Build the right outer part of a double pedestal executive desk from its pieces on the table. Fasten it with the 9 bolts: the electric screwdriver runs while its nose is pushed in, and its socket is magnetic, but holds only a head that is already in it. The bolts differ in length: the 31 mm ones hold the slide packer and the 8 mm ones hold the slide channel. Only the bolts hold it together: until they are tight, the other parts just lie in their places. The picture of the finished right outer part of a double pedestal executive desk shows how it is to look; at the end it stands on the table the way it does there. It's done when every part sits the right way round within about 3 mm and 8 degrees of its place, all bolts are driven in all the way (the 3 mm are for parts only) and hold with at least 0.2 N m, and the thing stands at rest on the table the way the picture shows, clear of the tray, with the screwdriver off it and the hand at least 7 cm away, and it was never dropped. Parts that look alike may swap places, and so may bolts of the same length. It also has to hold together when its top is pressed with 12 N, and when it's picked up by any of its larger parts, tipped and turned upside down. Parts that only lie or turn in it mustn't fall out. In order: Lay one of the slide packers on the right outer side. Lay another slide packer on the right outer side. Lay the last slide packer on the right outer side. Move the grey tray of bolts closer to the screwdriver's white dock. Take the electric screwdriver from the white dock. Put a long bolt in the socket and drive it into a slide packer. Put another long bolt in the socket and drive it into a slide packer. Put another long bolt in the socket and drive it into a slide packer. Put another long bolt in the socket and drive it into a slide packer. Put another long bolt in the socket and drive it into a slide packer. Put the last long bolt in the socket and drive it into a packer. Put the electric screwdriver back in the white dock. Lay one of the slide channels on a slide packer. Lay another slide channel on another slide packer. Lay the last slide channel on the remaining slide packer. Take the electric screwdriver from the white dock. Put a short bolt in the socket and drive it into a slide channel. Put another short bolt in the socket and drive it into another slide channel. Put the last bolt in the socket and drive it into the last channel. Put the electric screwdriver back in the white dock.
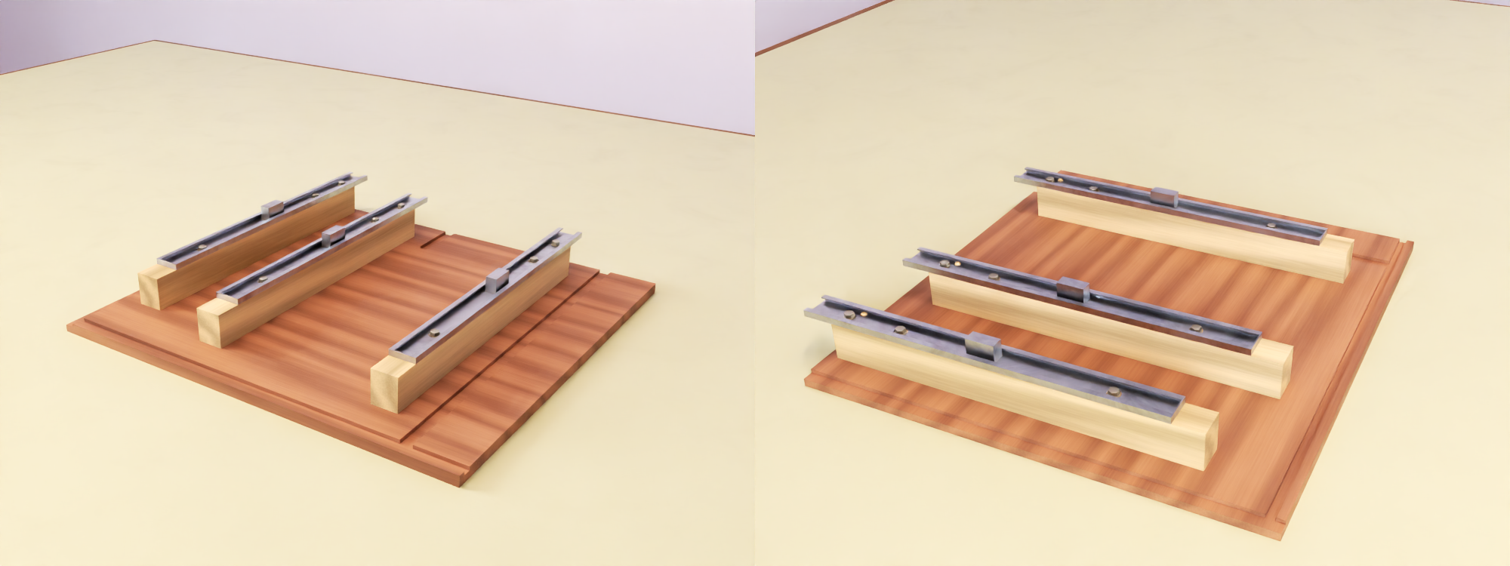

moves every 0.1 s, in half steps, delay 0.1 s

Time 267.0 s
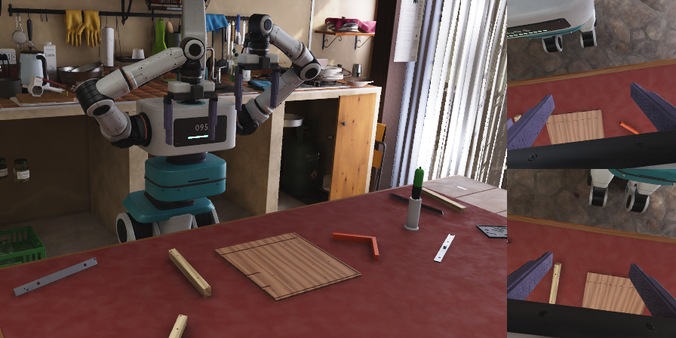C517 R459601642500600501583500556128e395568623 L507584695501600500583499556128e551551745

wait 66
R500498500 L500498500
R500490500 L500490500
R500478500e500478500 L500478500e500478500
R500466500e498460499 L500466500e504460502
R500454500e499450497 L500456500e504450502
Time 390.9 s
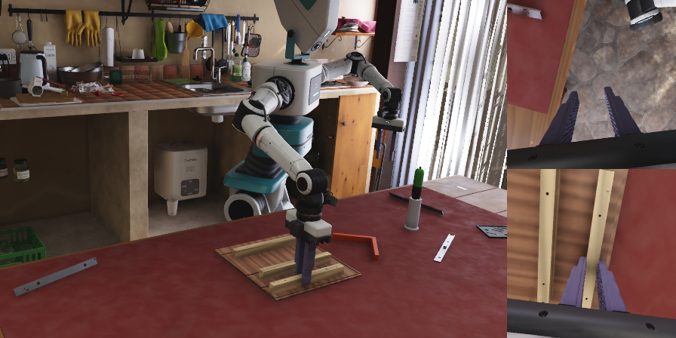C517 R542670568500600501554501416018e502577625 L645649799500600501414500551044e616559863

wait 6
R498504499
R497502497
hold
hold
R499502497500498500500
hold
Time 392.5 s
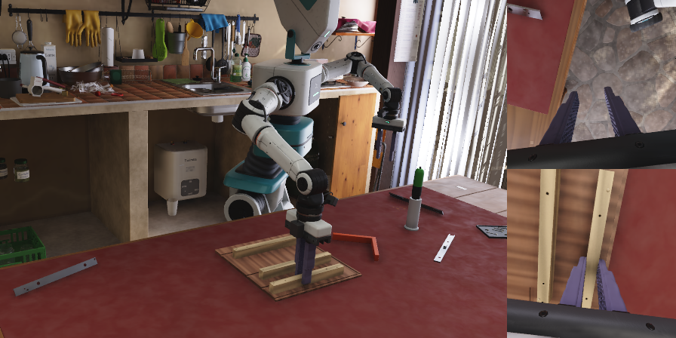C517 R542670568500600501554501416018e502577625 L645649799500600501414500551044e616559863

R498502499500500500500
R498504499
R498506499
R496508498
R497506497
hold
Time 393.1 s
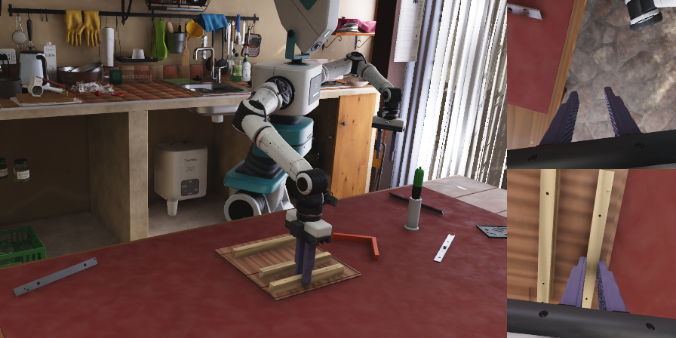C517 R542670568500600501554501416018e502578625 L645649799500600501414500551044e616559863

R499504497
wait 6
R498502499
R496500498
R496502498
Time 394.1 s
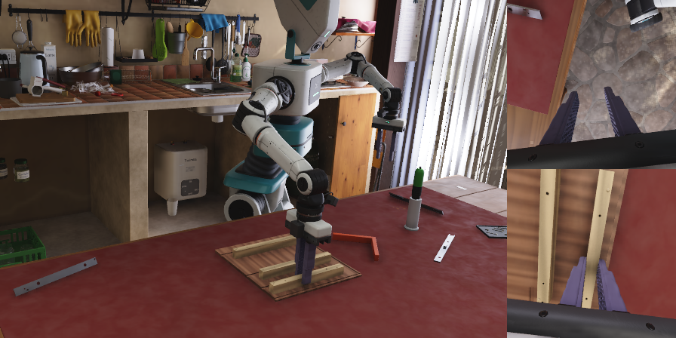C517 R542670568500600501554501416018e502577625 L645649799500600501414500551044e616559863

R495502498
R497502497
R501502498500498500500
R500502500500500500500
R497502501
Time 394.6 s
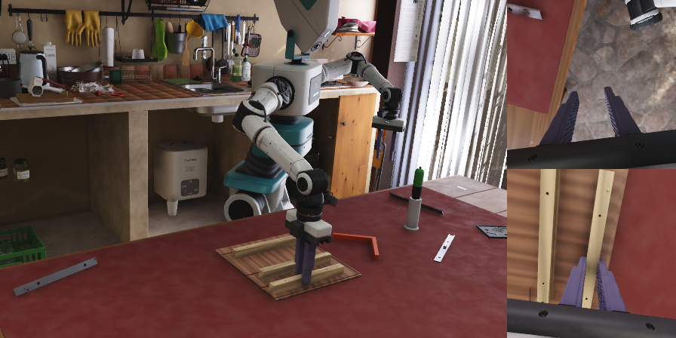C517 R542670568500600501554501416018e502577625 L645649799500600501414500551044e616559863

R496502498
R497502497502498501500
R499502497502500501500
R502504501500502500500
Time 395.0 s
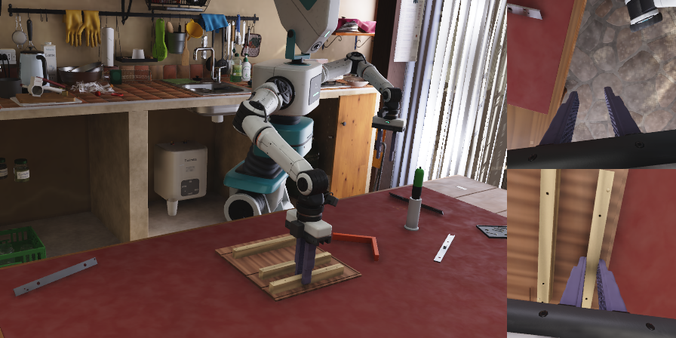C517 R542670568500600502554502416018e503578625 L645649799500600501414500551044e616559863

R500506500
R498508499500500500500
hold
R499506497
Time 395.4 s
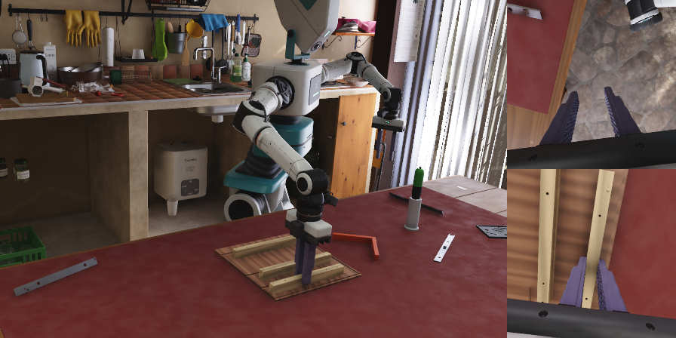C517 R542670568500600501554501416018e502578625 L645649799500600501414500551044e616559863

hold
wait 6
R498502499
R498500499
R496502498
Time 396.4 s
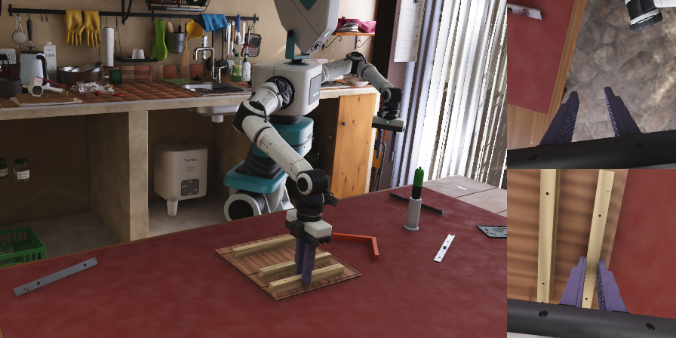C517 R542670568500600501554501416018e502578625 L645649799500600501414500551044e616559863

R495502498
R499502497
R501502498500498500500
R500502500500500500500
R497502501
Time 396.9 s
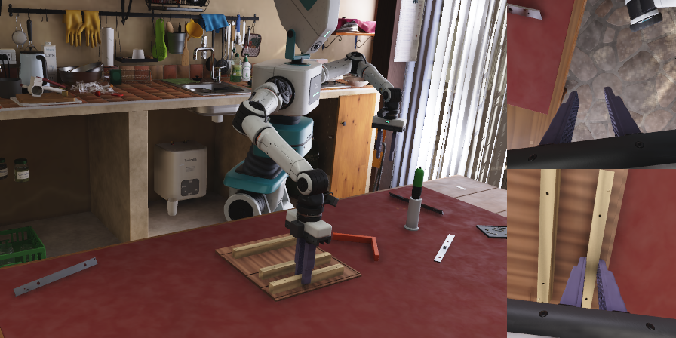C517 R541670568500600501554501416018e502578625 L645649799500600501414500551044e616559863

R496502498
R499502497500498500500
R500502500500500500500
R500504500500502500500
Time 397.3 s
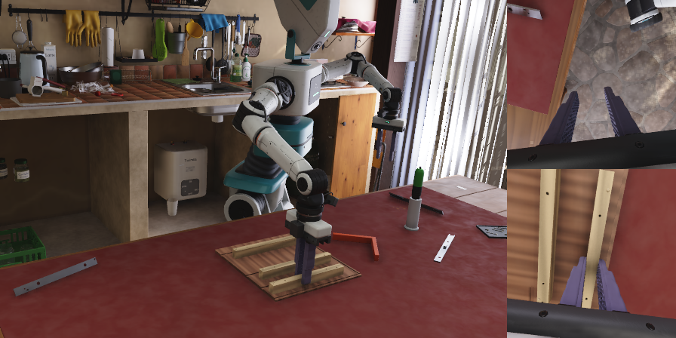C517 R541670568500600501554501416018e502577625 L645649799500600501414500551044e616559863

R500506500
R498508499500500500500
hold
R498506499
hold
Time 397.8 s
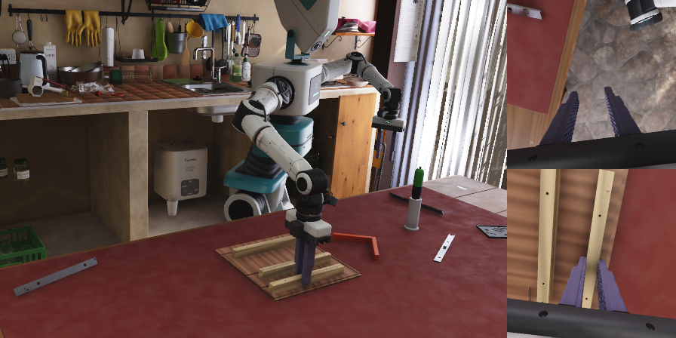C517 R541670568500600501554501416018e502577625 L645649799500600501414500551044e616559863

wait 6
R498504499
R498502499
R496502498
R495502498
R497502497
R501502498502498501500
R500502500500500500500
R496502500500502500500
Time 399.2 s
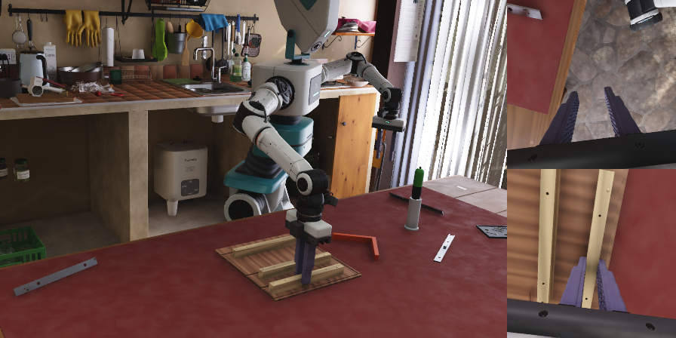C517 R541670568500600501554501416018e502577625 L645649799500600501414500551044e616559863

R496502498500500500500
R498502495502498501500
R499502497
R502502501498500499500
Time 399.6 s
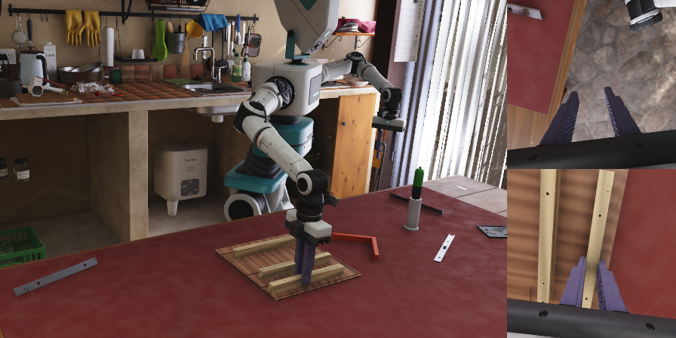C517 R541670568500600502554502416018e503578625 L645649799500600501414500551044e616559863

R500504500
R499506497
hold
hold
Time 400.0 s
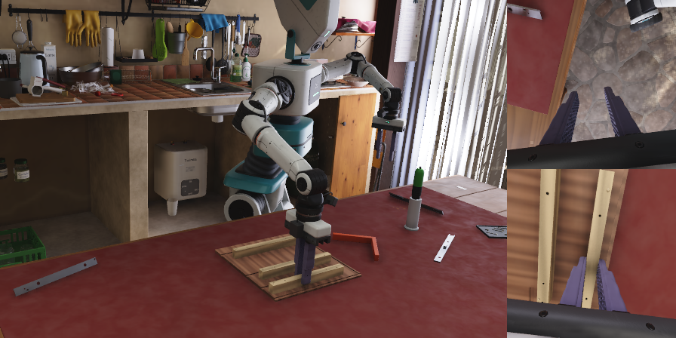C517 R541670568500600501554501416018e502578625 L645649799500600501414500551044e616559863

R498504499
hold
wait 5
R499502497
R497500497
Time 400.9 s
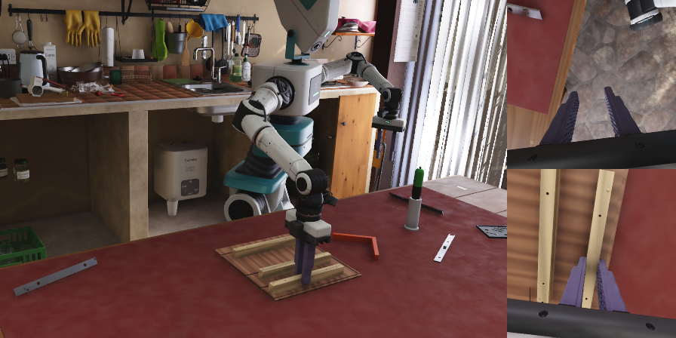C517 R541670568500600501554501416018e502577625 L645649799500600501414500551044e616559863

R495502496
hold
R497504497
R501504498500498500500
R500504500500500500500
R497504503
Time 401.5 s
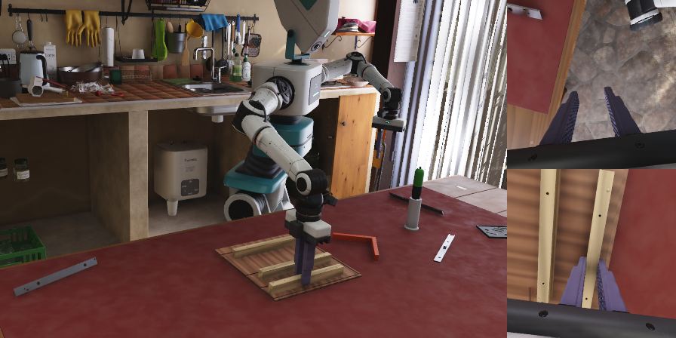C517 R541670568500600501554501416018e502577625 L645649799500600501414500551044e616559863

R496504500
R497504497502498501500
R500504500
R501504503502502501500
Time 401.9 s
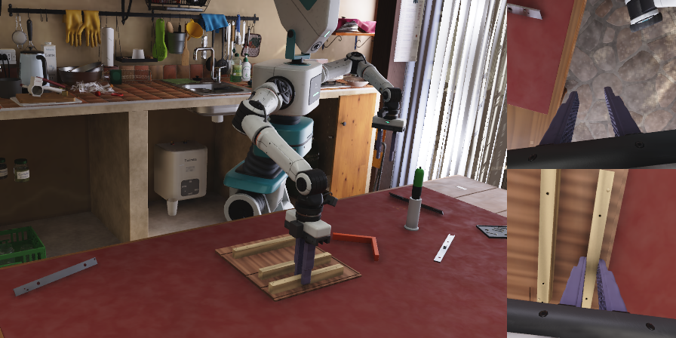C517 R541670568500600501554501416018e502577625 L645649799500600501414500551044e616559863

R499506502
R498508499500500500500
hold
hold
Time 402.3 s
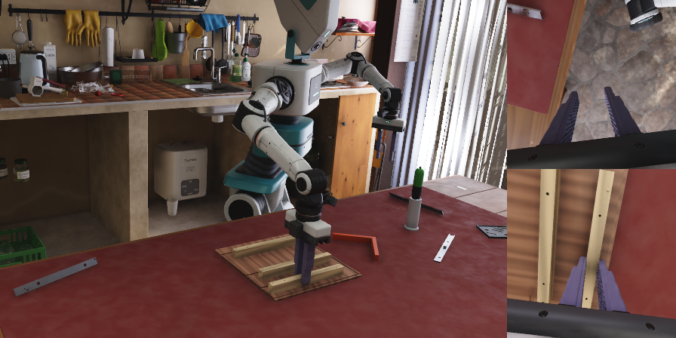C517 R541670568500600501553501415018e502577625 L645649799500600501414500551044e616559863

hold
R498506499
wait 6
R498502499
R496502498
R495504498
R497504497
R501504498501498503500
R500504500
